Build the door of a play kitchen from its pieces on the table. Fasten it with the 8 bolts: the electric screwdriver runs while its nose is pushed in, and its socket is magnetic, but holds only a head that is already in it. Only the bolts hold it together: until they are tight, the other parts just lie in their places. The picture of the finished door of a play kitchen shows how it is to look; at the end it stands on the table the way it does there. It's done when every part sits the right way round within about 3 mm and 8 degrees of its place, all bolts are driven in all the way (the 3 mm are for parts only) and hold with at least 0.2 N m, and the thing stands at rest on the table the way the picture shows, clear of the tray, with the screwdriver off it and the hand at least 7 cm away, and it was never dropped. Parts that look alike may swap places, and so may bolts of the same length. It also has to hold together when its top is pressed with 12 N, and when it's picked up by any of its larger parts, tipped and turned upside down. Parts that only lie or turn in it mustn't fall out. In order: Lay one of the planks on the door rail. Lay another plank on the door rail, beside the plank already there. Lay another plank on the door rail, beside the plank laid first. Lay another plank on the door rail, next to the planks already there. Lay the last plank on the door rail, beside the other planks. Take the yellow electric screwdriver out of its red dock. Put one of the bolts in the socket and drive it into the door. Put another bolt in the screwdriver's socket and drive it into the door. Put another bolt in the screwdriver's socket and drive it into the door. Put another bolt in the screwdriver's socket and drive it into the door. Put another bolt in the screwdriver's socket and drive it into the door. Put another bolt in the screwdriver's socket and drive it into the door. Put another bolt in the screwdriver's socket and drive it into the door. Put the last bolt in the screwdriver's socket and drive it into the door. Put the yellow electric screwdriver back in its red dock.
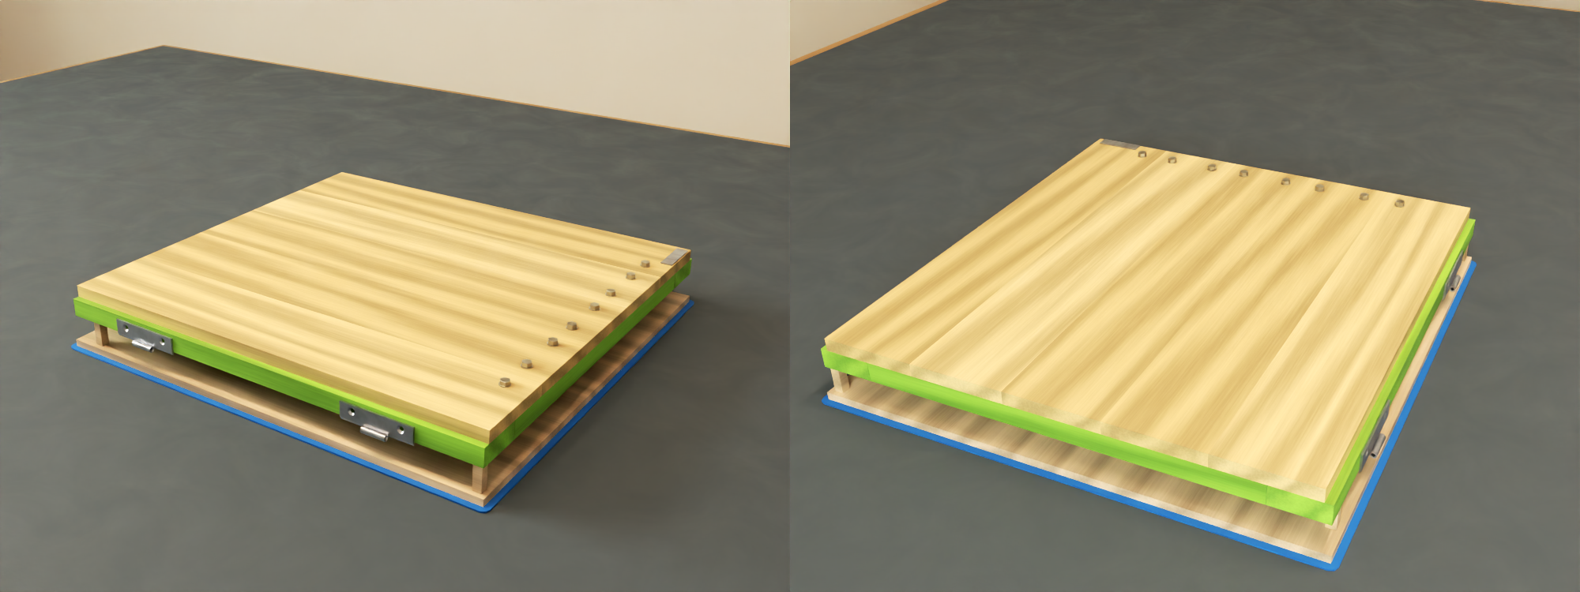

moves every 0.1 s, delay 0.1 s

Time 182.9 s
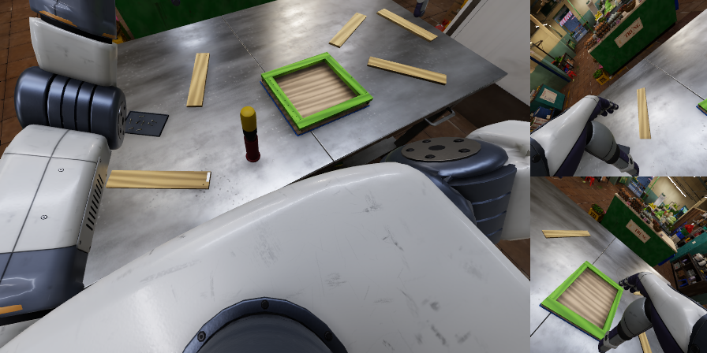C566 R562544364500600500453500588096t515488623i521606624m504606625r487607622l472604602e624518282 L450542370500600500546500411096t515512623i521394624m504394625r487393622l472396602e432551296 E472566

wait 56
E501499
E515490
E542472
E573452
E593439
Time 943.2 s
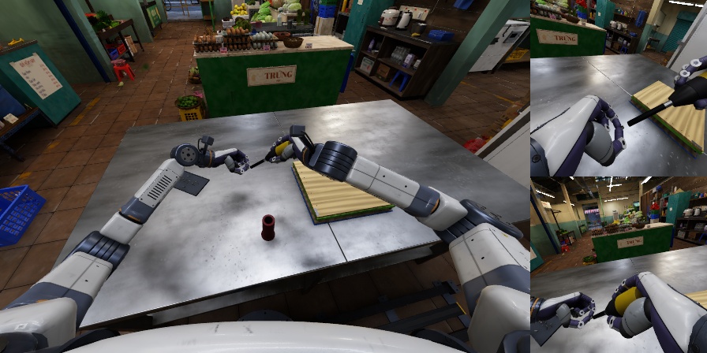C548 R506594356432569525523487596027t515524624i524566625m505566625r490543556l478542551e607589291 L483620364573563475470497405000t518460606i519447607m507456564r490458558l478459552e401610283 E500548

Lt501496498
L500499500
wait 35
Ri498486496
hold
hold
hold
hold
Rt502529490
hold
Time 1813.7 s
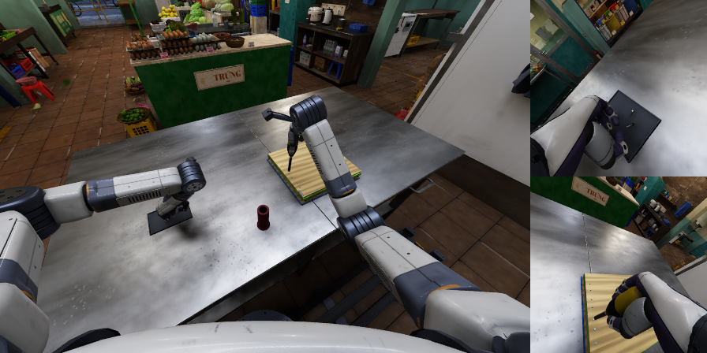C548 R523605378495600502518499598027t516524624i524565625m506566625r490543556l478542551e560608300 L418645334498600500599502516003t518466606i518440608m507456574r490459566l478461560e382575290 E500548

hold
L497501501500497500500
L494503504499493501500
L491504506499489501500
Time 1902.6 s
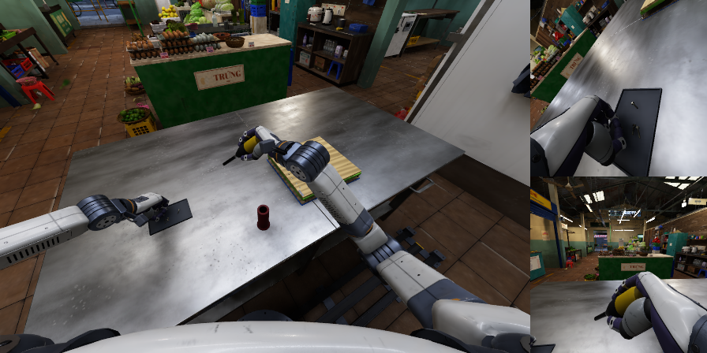C548 R482588354429566523491459591027t515523624i523565625m505566625r490543556l478542551e574619286 L402650334500600504471504404000t518459606i519446608m507455564r490457557l478459552e359566244 E500548

Lt500497498
hold
hold
L500500499499500499500t500498499i500502499
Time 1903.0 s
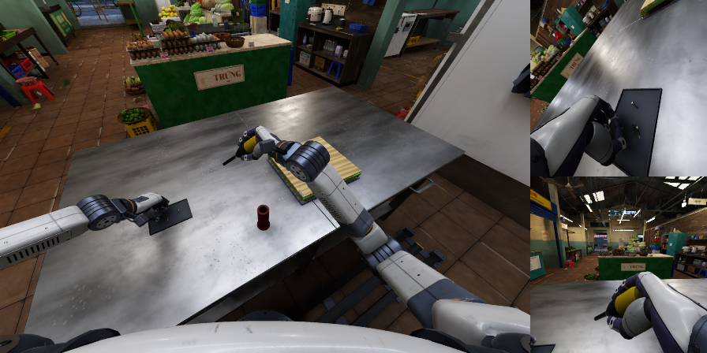C548 R482588354429566523491459591027t515523624i523565625m505566625r490543556l478542551e574619286 L402650334500600504471504404000t518459606i519447608m507455564r490457557l478459552e359566244 E500548

Lt500499500i500499500
L499499500t500502500i500498500
Lt500505500i500495500
Lt500506500i499494500m500501502r500500502l500501502
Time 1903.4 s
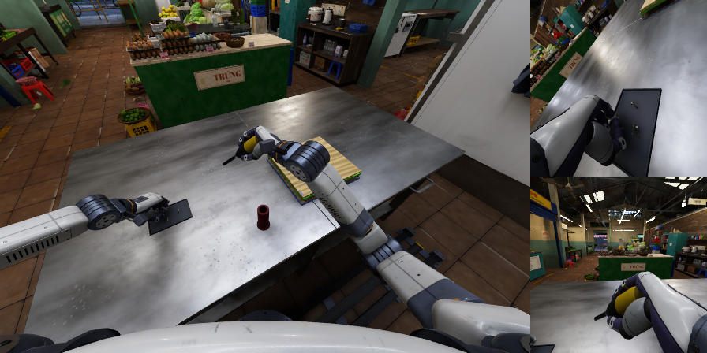C548 R482588354429566523491459591027t515523624i523565625m505566625r490543556l478542551e574619286 L402650334501600503471503404000t518460606i519445608m507455564r490457557l478459552e359566244 E500548

Lm500501505r500502503l500501504
L500499500t500503500m500500506r500501503l500501503
Lm500500506r500503504l501502503
L501498499m499500505r500502504l501502503
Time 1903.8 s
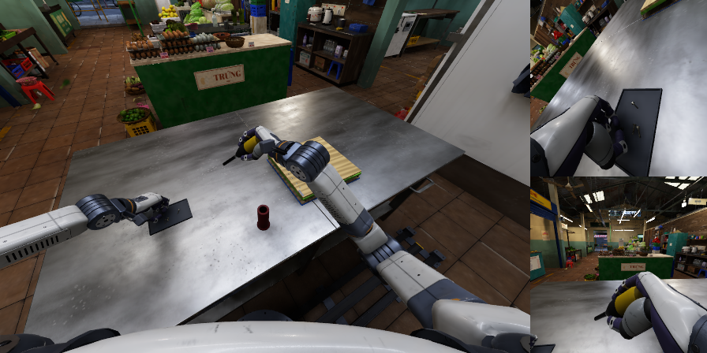C548 R482588354429566523491459591027t515523624i523565625m505566625r490543556l478542551e574619286 L402650334501600503471503404003t518466606i518440608m507456570r490459560l478460555e359566244 E500548

L501497499
L500495500m500500502r500500502
L500492500r500500502l500500501
L498491500501500499500
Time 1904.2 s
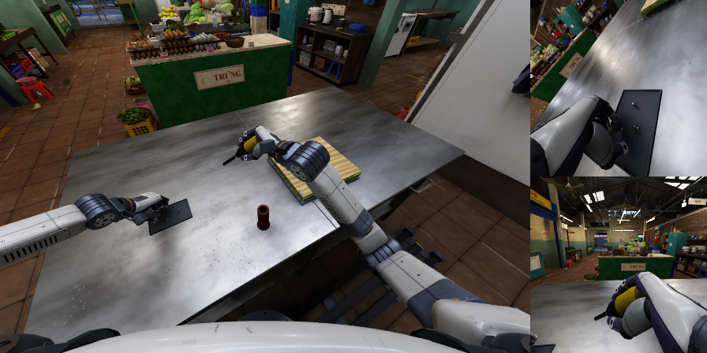C548 R482588354429566523491459591027t515523624i523565625m505566625r490543556l478542551e574619286 L402648334501600503471503404004t518466606i518439608m506456574r490461564l479462558e359565244 E500548

L494491500503500499500r500499501l500499501
L490493500r500499501
L489496501l500499501
L491499501
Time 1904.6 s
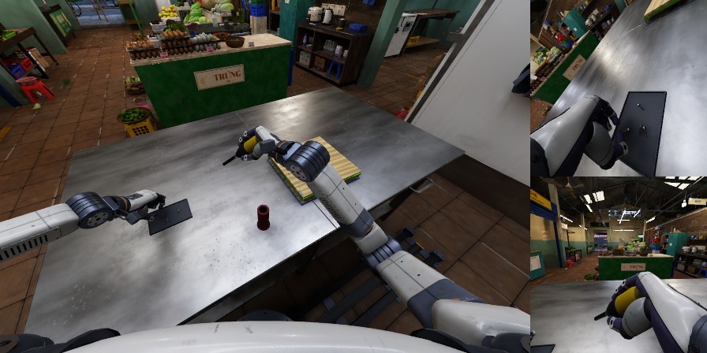C548 R482588354429566523491459591027t515523624i523565625m505566625r490543556l478542551e574619286 L399645334502600506471506404004t518466606i518439608m507456574r490460566l479461559e358562242 E500548

Rt504530490 L494499500
hold
L499500500
hold
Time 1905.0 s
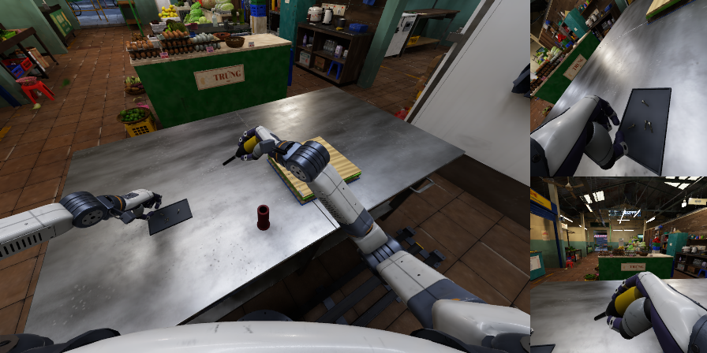C548 R482588354429566523491459591027t515523624i523565625m505566625r490543556l478542551e574619286 L397645335502600506471506404004t518466606i518439608m507456574r490460566l478461559e358561242 E500548

L500500500
Rt503530490
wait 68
Rt502530490
hold
hold
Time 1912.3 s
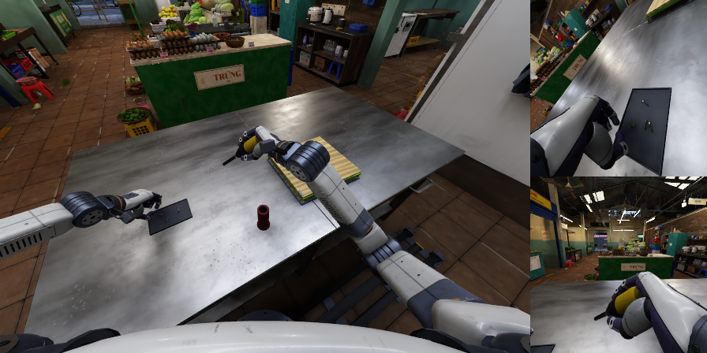C548 R482588354429566523491459591027t515523624i523565625m505566625r490543556l478542551e574619286 L397645335502600506471506404004t518466606i518439608m507456574r490460566l478461559e358561242 E500548

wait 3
Rt503529490
hold
hold
Rt504530490
hold
hold
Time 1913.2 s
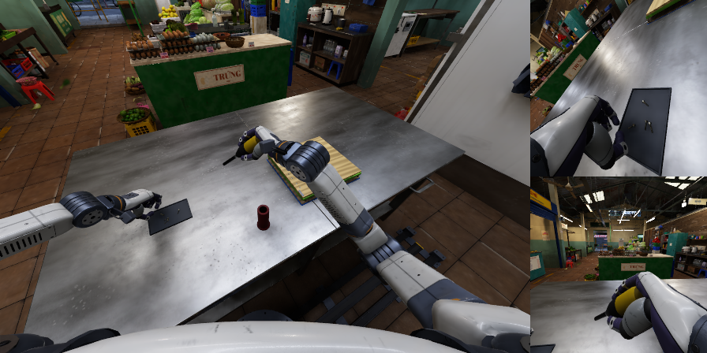C548 R482588354429566523491459591027t515523624i523565625m505566625r490543556l478542551e574619286 L397645335502600506471506404004t518466606i518439608m507456574r490460566l478461559e358561242 E500548

L501501500501501500500
Rt503530490 L503503500501504500500
L505505500501507500500
L506506500500508500500
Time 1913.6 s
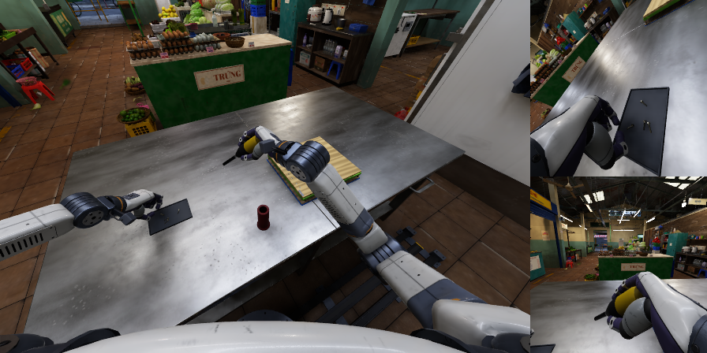C548 R482588354429566523491459591027t515523624i523565625m505566625r490543556l478542551e574619286 L398646335502600507466507406004t518466606i518439608m507456574r490460566l478461559e358562242 E500548

L506507500500508500500
L505507501500506500500
L503506501501504500500
L502505500
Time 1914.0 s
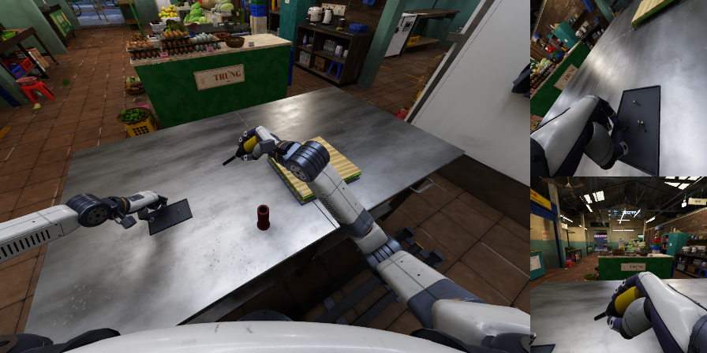C548 R482588354429566523491459591027t515523624i523565625m505566625r490543556l478542551e574619286 L400649335502600507458507410004t518466606i518439608m507456574r490460566l478461559e359565244 E500548

L501504499
hold
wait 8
L501501500
L501503500499500500500
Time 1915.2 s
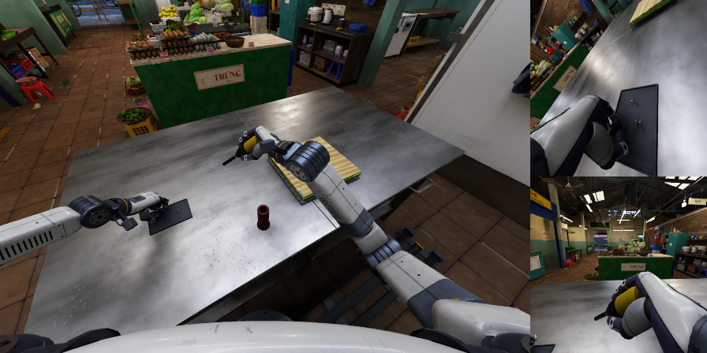C548 R482588354429566523491459591027t515523624i523565625m505566625r490543556l478542551e574619286 L400650335503600507457507410004t518466606i518439608m507456574r490460566l478461559e359565244 E500548

L501504499
L500503499
L500503499
L500503500
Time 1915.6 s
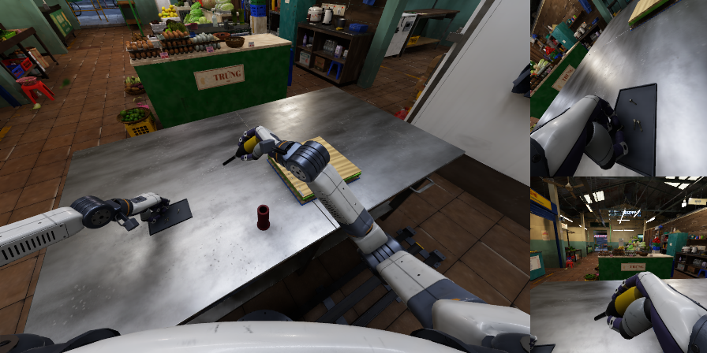C548 R482588354429566523491459591027t515523624i523565625m505566625r490543556l478542551e574619286 L401651335503600506457507410004t518466606i518439608m507456574r490460566l478461559e359566244 E500548

L500503501
L500500500
hold
Lt500500501
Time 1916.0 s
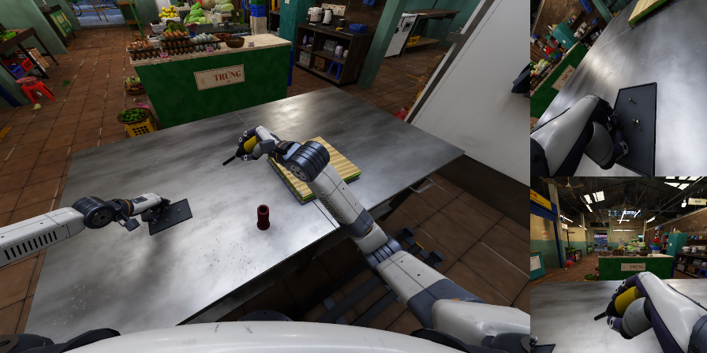C548 R482588354429566523491459591027t515523624i523565625m505566625r490543556l478542551e574619286 L401652335502600506457506410003t518466606i518440608m507456574r490460566l478461559e359566245 E500548

Rt504530490
hold
Lt499500501
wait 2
Rt503530490
Lt500501501
hold
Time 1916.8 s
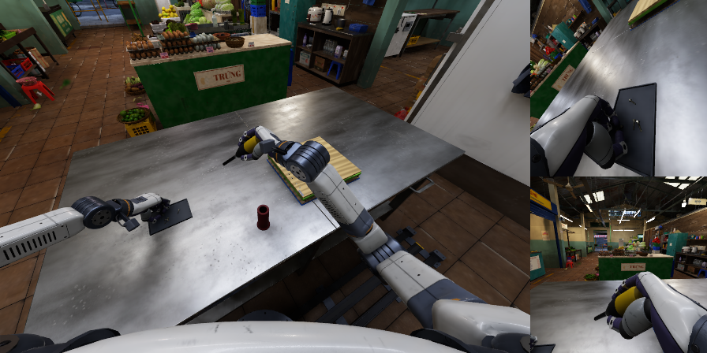C548 R482588354429566523491459591027t515523624i523565625m505566625r490543556l478542551e574619286 L401652335502600506457507410003t517466607i518440608m507456574r490460566l478461559e359566244 E500548

L499502500
L499503500t500500499i500501500
L499504499t500497498i500503498m500500498r500500498l500500498
Li500504498m500500497r500500497l501500497
Lm500500497
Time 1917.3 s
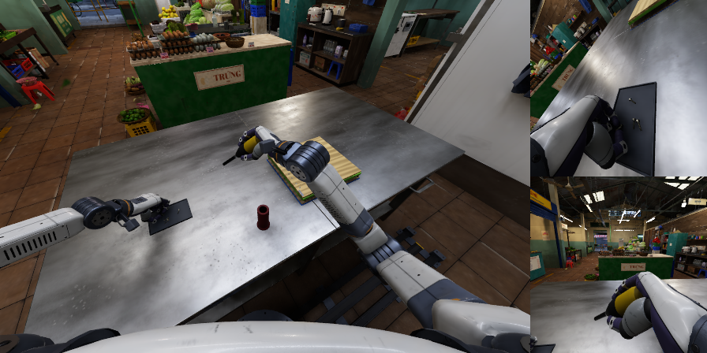C548 R482588354429566523491459591027t515523624i523565625m505566625r490543556l478542551e574619286 L400652335502600506457507410000t518463604i519442606m507456572r490460564l479461558e359567245 E500548

Li500502500m500500497r500500497l501499497
L501499500t500499501m500500497r500500497
Li500501500m500500497l500500498
Lt500498500i500501500m500500497r500500497l500500498
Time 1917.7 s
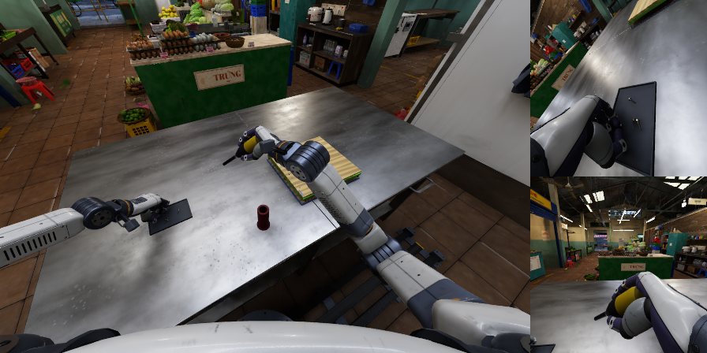C548 R482588354429566523491459591027t515523624i523565625m505566625r490543556l478542551e574619286 L400652335502600506457506410000t518462605i519444606m507456568r490460561l479460555e359566244 E500548

L500503500i500502500m500500497r500499497
L500500500l500499498
Lt500499500m500499498
Lt500499500i500501500r500499499l500499499
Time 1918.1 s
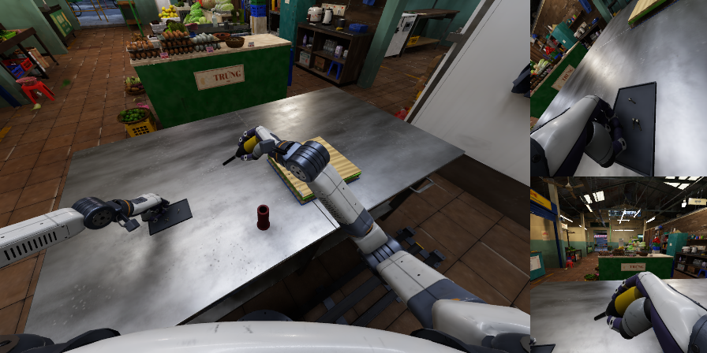C548 R482588354429566523491459591027t515523624i523565625m505566625r490543556l478542551e574619286 L400652335502600506457506410000t518460604i519446606m507456565r490459558l479459552e359566244 E500548

Lt500498500i500501500r500499499
Li500502500r500499499
hold
hold
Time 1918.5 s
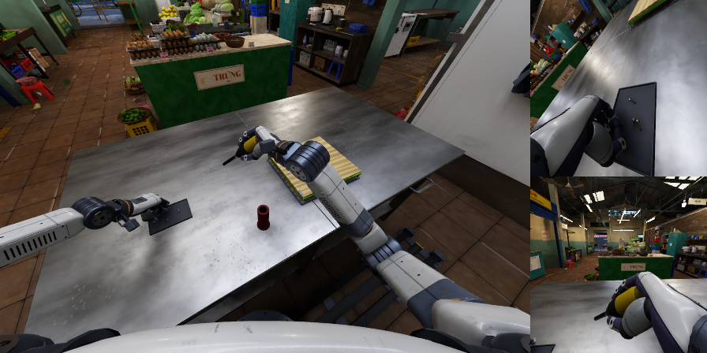C548 R482588354429566523491459591027t515523624i523565625m505566625r490543556l478542551e574619286 L400652335503600506457507410000t518460605i519446607m507455564r490458557l478459552e359566244 E500548

Lt500498500i500502499
hold
hold
Li500503499
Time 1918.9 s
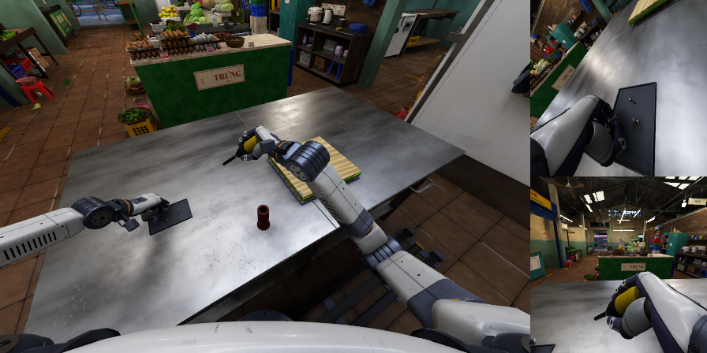C548 R482588354429566523491459591027t515523624i523565625m505566625r490543556l478542551e574619286 L400652335503600506457507410000t518459605i519446607m507455564r490458557l478459552e359566244 E500548

L500501500
L501502500
Lt501497499
hold
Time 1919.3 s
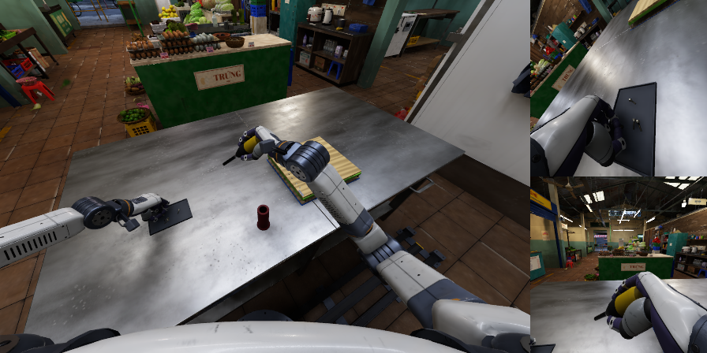C548 R482588354429566523491459591027t515523624i523565625m505566625r490543556l478542551e574619286 L400652335502600506457507410000t518460605i519446607m507455564r490458557l478459552e359567245 E500548

hold
hold
L500503499
L500502499
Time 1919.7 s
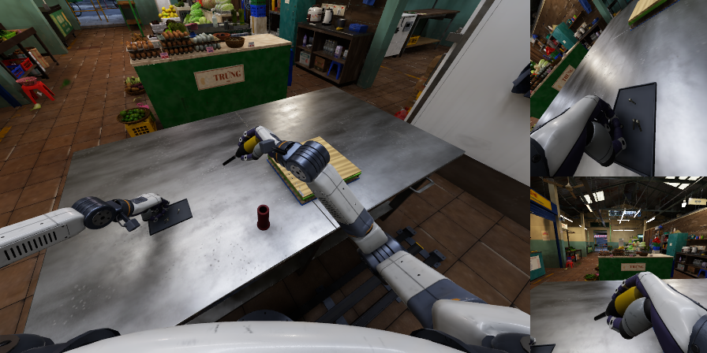C548 R482588354429566523491459591027t515523624i523565625m505566625r490543556l478542551e574619286 L401652335503600506457507410000t518460605i519446607m507455564r490458557l478459552e359567245 E500548

L500501500
L501499500
L501497500
L500495500i501503498
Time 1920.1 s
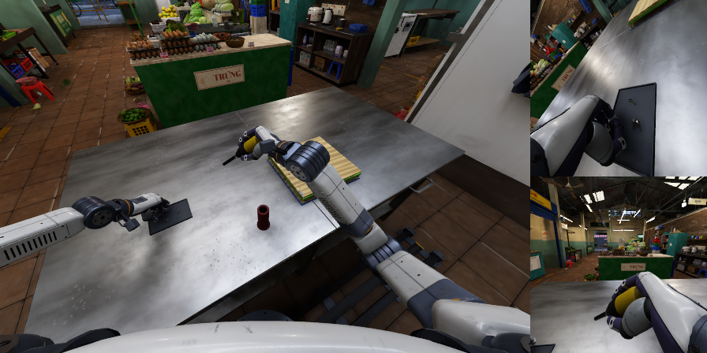C548 R482588354429566523491459591027t515523624i523565625m505566625r490543556l478542551e574619286 L401651335503600506457506410000t518459605i519446607m507455564r490458557l478459552e359566244 E500548

L500493500
L500491500
L501487500t500497499
L501486500
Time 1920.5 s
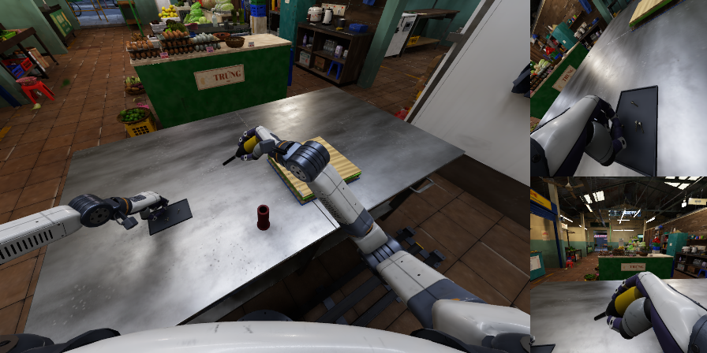C548 R482588354429566523491459591027t515523624i523565625m505566625r490543556l478542551e574619286 L401648335502600506457506410000t518459606i519446607m507455564r490458557l478459552e359564244 E500548

L500490499
L500497499
hold
hold
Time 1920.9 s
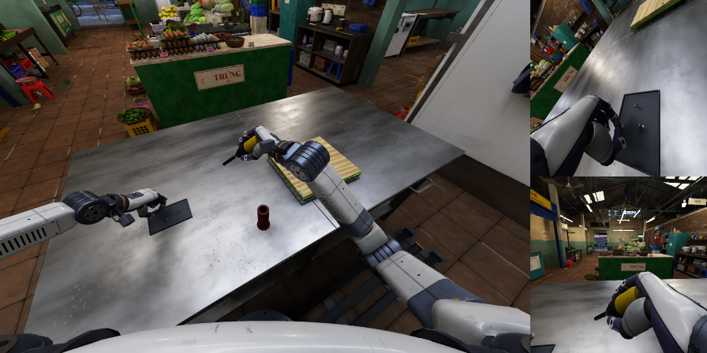C548 R482588354429566523491459591027t515523624i523565625m505566625r490543556l478542551e574619286 L401645335502600506457507410000t518459606i519446607m507455564r490458557l478459552e358563243 E500548

hold
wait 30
Rt502530490
hold
hold
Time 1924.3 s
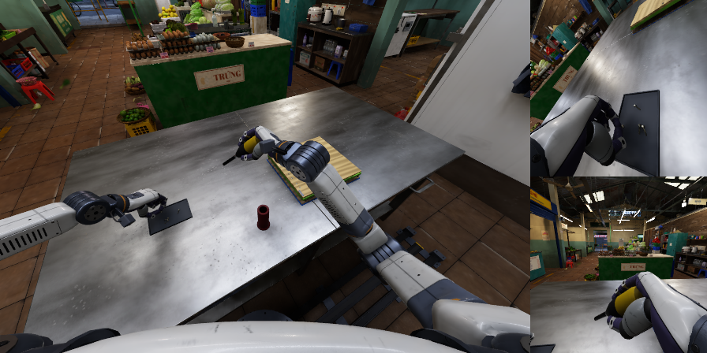C548 R482588354429566523491459591027t515523624i523565625m505566625r490543556l478542551e574619286 L401645335503600506457507410000t518459606i519446607m507455564r490458557l478459552e358563243 E500548

hold
hold
hold
Rt503530490
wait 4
Rt504530490
hold
hold
hold
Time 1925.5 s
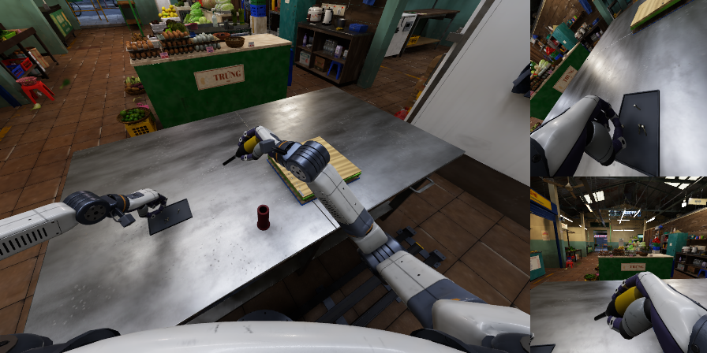C548 R482588354429566523491459591027t515523624i523565625m505566625r490543556l478542551e574619286 L401645335503600506457507410000t518459606i519446607m507455564r490458557l478459552e358563243 E500548

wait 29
Li500503499
hold
hold
Lt500497498
